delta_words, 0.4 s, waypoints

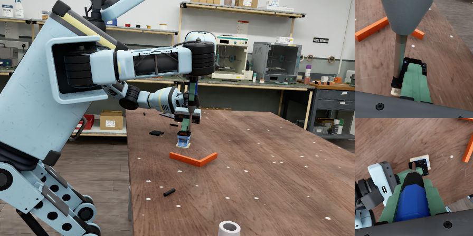R 77 215 1282, 0 100 0, -18 0 -98, 33. L 54 358 1280, -15 48 -87, -98 1 18, 0. Base. Camera 422, 2 23 97, 100 -7 0

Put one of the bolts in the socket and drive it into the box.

R down 9 tipaway 0 close 31 L left 1 down 9 away 1 tipaway 1
